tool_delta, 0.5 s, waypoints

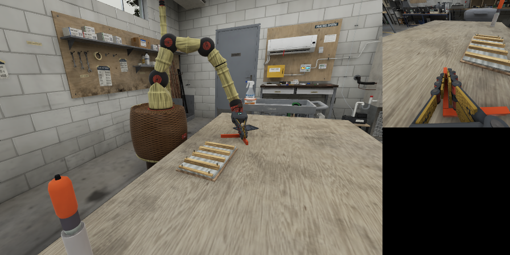R 292 343 933, -2 50 -87, -100 0 2, 6. Base. Camera 1141, -1 29 96, 100 3 0

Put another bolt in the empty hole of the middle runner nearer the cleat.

R553522512499477501498 B500500500
